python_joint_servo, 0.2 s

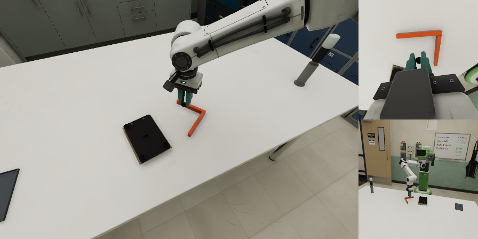R joints 41 104 -117 102 99 -61 105, 876 -31 79, 0 0 -100, -76 -65 0, 16. Torso joints 345. Base. Head -25 52. Camera 510 163 499, 56 -26 -79, -42 -91 0
arm.servo_j([0.716, 1.810, -2.044, 1.785, 1.729, -1.068, 1.836])
arm.gripper.move(0.016)
torso.move(0.345)
base.move(0.000, 0.000, 0.000)
head.move(-0.436, 0.907)

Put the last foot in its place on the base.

arm.servo_j([0.598, 1.781, -2.044, 1.712, 1.736, -1.082, 1.960])
arm.gripper.move(0.010)
torso.move(0.347)
head.move(-0.435, 0.908)
